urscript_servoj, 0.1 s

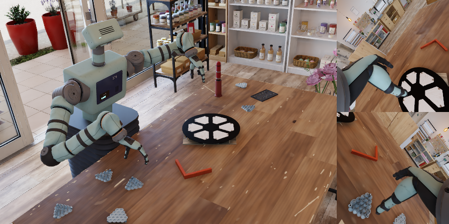R joints 36 56 -9 123 85 -106 63, 501 -258 145, 0 0 -100, 97 25 0, 81, tips 13 -10 103, 18 89 104, 3 90 105. L joints 74 81 -30 119 112 -100 73, 502 243 320, 3 -2 -100, -97 24 -3, 47, tips 13 1 105, 13 -79 105, 5 -37 62. Torso joints 186. Base. Camera 1355 -1093 1007, -54 69 -48, 81 59 -7
servoj([0.6281, 0.9696, -0.1654, 2.1453, 1.4819, -1.8513, 1.0948]) # right
rq_move(0) # right
set_thumb([0.013, -0.010, 0.103]) # right
set_index([0.018, 0.089, 0.104]) # right
set_middle([0.003, 0.090, 0.105]) # right
servoj([1.2907, 1.4172, -0.5204, 2.0706, 1.9617, -1.7481, 1.2777]) # left
rq_move(108) # left
set_thumb([0.013, 0.001, 0.105]) # left
set_index([0.013, -0.079, 0.105]) # left
set_middle([0.005, -0.037, 0.062]) # left
set_torso([0.186])
set_base([0.000, 0.000, 0.0000])

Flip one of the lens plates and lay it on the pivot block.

servoj([0.5958, 0.9630, -0.1274, 2.1168, 1.5391, -1.7821, 0.8812]) # right
set_middle([0.003, 0.089, 0.105]) # right
servoj([1.2248, 1.3552, -0.4779, 2.1266, 1.8776, -1.6326, 1.2170]) # left
rq_move(155) # left
set_thumb([0.013, -0.010, 0.105]) # left
set_index([0.013, -0.067, 0.105]) # left
